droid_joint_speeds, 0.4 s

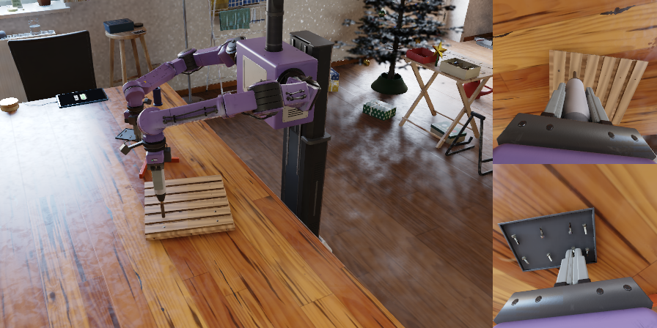R joints 55 59 114 93 41 101 130, 514 -334 15, 0 0 -100, -77 64 0, 3. L joints 116 38 53 78 88 90 -16, 594 272 165, 0 0 -100, -32 -95 0, 37. Torso joints 700. Base. Camera 883 1519 987, -37 -77 -52, -90 43 0

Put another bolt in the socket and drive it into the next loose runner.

[0.00, 0.01, 0.00, 0.01, 0.00, 0.00, 0.00, 1.00, 0.00, 0.00, 0.00, 0.00, 0.00, 0.00, 0.00, 0.71, 0.000, 0.000, 0.000, 0.000]
